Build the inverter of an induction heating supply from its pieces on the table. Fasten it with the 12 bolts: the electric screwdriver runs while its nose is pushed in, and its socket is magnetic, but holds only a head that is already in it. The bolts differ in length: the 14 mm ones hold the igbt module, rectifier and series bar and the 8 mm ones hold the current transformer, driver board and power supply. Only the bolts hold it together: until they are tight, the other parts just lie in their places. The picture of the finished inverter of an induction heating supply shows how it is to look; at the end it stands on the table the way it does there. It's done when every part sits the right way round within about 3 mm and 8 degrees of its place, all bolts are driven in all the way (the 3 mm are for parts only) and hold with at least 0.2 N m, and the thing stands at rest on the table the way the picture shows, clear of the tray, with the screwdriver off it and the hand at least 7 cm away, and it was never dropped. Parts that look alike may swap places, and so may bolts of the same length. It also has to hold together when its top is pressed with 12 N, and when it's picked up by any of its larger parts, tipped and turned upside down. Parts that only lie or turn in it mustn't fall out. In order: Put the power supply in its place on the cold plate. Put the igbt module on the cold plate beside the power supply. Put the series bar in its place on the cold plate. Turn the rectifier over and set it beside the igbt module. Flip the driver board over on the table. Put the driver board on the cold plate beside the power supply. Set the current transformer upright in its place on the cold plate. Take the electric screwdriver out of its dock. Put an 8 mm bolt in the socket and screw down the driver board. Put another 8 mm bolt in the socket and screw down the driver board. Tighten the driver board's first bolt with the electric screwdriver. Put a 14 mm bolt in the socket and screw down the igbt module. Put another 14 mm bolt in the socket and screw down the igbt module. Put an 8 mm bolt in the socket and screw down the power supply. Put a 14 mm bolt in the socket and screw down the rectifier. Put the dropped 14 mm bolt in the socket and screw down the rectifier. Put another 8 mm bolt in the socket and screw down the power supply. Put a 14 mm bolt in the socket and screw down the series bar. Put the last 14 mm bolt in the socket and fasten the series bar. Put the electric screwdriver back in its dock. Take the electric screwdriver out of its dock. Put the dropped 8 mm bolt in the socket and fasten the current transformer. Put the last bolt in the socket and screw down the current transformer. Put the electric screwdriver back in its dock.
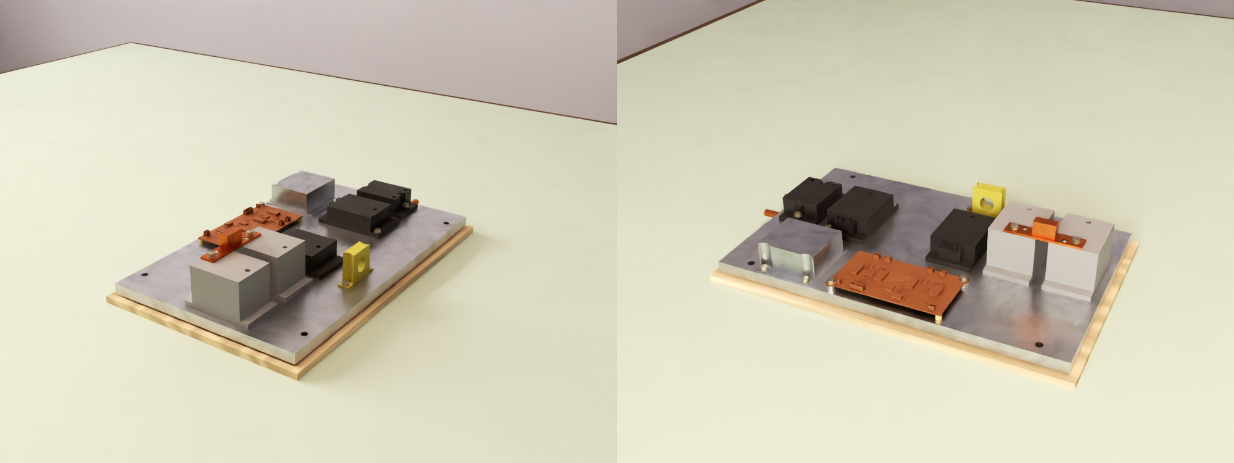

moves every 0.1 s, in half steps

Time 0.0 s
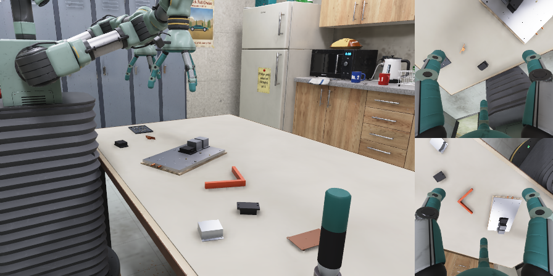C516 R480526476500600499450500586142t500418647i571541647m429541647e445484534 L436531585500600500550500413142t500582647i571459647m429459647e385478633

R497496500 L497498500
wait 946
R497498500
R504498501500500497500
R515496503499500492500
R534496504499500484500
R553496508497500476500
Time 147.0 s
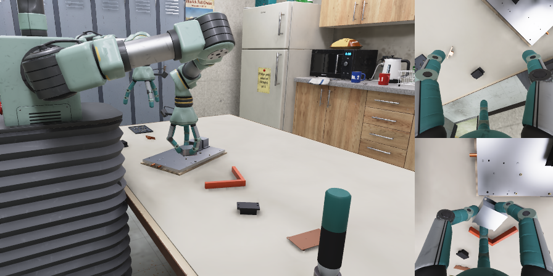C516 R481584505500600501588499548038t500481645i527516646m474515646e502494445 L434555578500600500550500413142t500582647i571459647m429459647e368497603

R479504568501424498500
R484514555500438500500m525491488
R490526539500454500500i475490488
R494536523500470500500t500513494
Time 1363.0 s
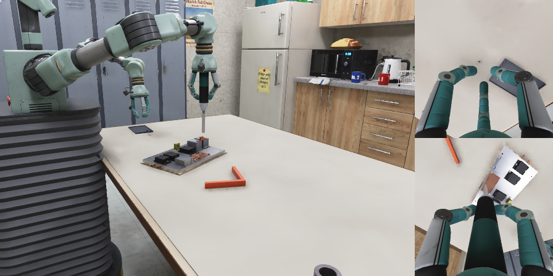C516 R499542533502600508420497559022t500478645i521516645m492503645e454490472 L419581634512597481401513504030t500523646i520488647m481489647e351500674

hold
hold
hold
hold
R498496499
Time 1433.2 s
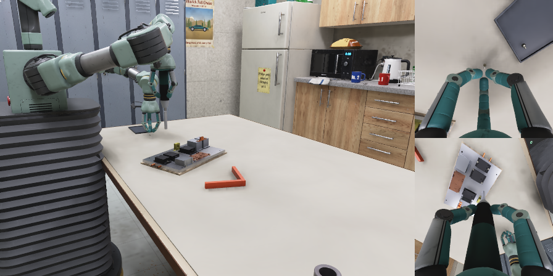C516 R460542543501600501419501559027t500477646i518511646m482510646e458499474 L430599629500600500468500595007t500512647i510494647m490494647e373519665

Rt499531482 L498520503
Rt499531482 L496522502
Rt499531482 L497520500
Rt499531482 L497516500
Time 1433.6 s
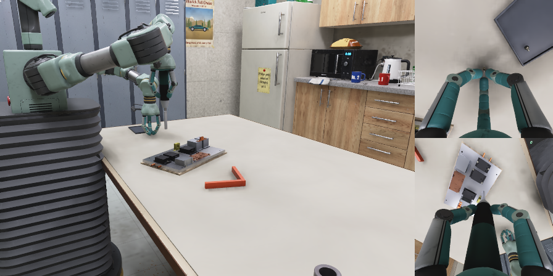C516 R460542543501600501419501559027t500477646i518511646m482510646e458499474 L430603630499600500468500595007t500512647i510494647m490494647e373521665

Rt499531482
Rt499531482 L497504500
Rt499531482i467478474
Rt499531482
Rt499531482
Rt499531482
Rt499531482
Rt499531482
Rt499531482
Rt499531482
Rt499531482 Lt500495500i496503500m504502500
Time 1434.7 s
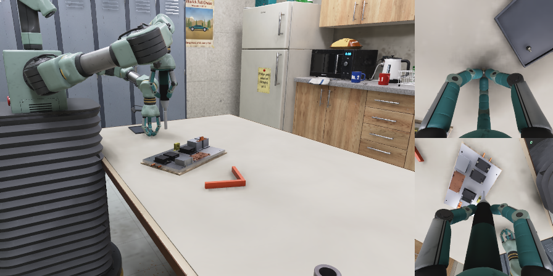C516 R460542543501600501419501559027t500477646i518511646m482510646e458499474 L430604630500600500468500595007t500512647i510494647m490494647e373522665

Rt499531482
Rt499531482 Lt500495500i495503500m505503500
Rt499531482 Lt500495500i496502500m505503500
Rt499531482 Lt500492496i490506494m510506494
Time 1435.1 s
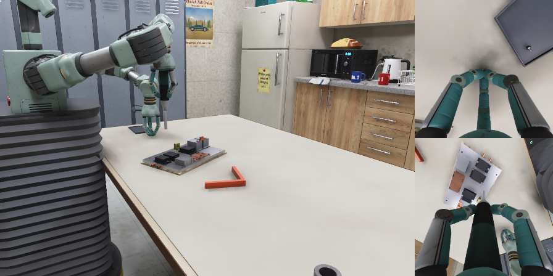C516 R460542543501600501419501559027t500477646i518511646m482510646e458499474 L430604630500600500468500595000t500508648i507496648m493496648e373522665

Rt499531482 Lt500483490i479511485m520512485
Rt499531482 Lt500477485i472516477m528516477
Rt499531482
Rt499531482 L496498499
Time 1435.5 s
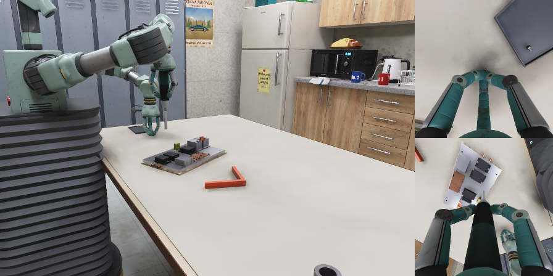C516 R460542543501600501419501559027t500477646i518511646m482510646e458499474 L430604630500600500468500595000t500505646i504498646m494496647e373522665

Rt499531482 L496494499
Rt499531482 L496486499
Rt499531482i468478474 L497476500
Rt499531482 L497468500
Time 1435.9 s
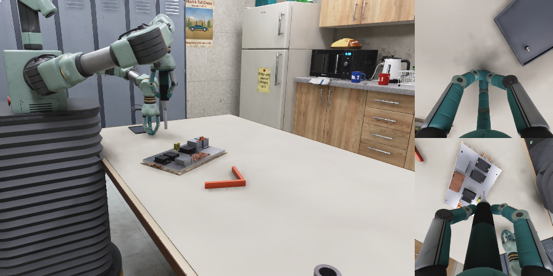C516 R460542543501600501419501559027t500477646i518511646m482510646e458499474 L430603630500600500468500595000t500504646i504498646m494496647e373521665

Rt499531482 L497470500
Rt499531482 L497476500
Rt499531482
Rt499531482
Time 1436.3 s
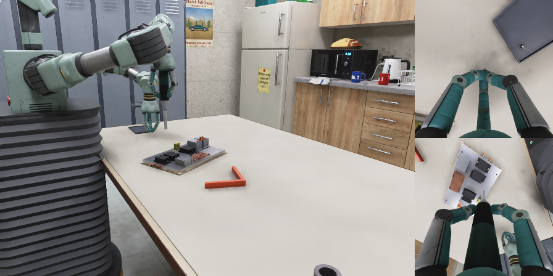C516 R460542543501600501419501559027t500477646i518511646m482510646e458499474 L430599630500600500468500595000t500504646i504498646m494496647e372519665

Rt499531482
Rt499531482 L498496499
Rt499531482
Rt499531482
Rt499531482
Rt499531482
Rt499531482
Rt499531482
Rt499531482
Rt499531482
Rt499531482
Rt499531482
Rt499531482
Rt499531482
Rt499531482
Rt499531482
Rt499531482
Rt499531482
Rt499531482
Rt499531482
Rt499531482
Rt499531482
Rt499531482
Rt499531482
Rt499531482
Rt499531482
Rt499531482
Rt499531482
Rt499531482
Rt499531482
Rt499531482
Rt499531482
Rt499531482
Rt499531482
Rt499531482
Rt499531482
Rt499531482
Rt499531482
R497496505503500502500t499531482 L497494500
R496496509508500503500t499531482 L497490500
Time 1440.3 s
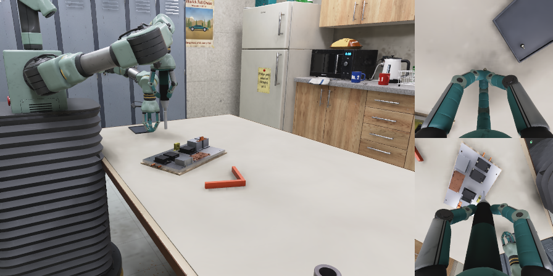C516 R460542544501600501419500559027t500477646i518511646m482510646e458499474 L430599630500600500468500595000t500504646i504498646m494496647e373519665

R496496517514500508500t499531482 L497482500e501486498
R496498527522500513500t499531482 L498474499
R495500538532500517500t499531482 L500466497501506498500
R493504549542500524500t499531482 L500460493500512500500
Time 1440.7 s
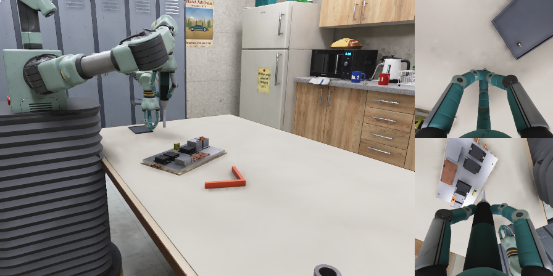C516 R459543548495599511420489559027t500477646i518511646m482510646e459503473 L430595630500600500468500595000t500504646i504498646m494496647e372516665

R491504557549500527500t499531482 L502452490500522500500
R492506563553500530500t499531482 L505446486498530499500
R492506567556502532500t499531482 L507446480498540499500
R492506570556502532500t499531482 L509448477500548500500
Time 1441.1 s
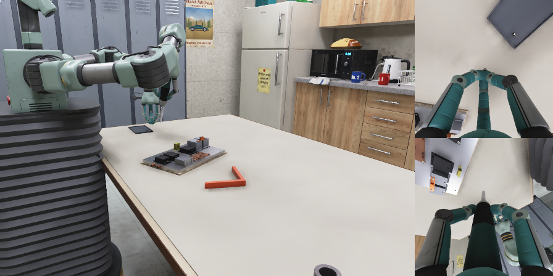C516 R458544560478589541425458551027t500477646i518510646m482510646e460515471 L431587627500600500486500599000t500504646i504498646m494496647e373511664

R491508569556502532500t499531482 L508454474500554500500
R492508567554500531500t499531482 L508460474500554500500
R491506557549500527500t499531482m534475468 L507466476500550500500
R493504551543500523500t499531482i468478475 L507472480500542500500
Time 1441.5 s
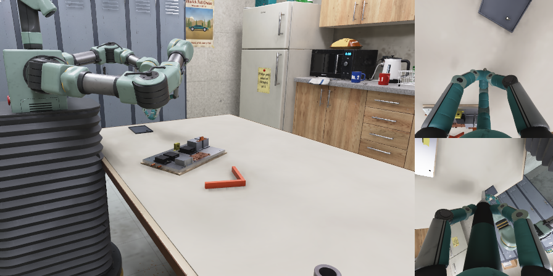C516 R456545571465569563434434535027t500477646i519510646m482510646e460529470 L433581623500600500514500599000t500504646i504498646m494496647e375506661

R495502538532502517500t499531482 L504478483500532500500
R495502528524500512500t499532482 L501484488500524500500
R496498517514500508500t499532482
Rt499532482
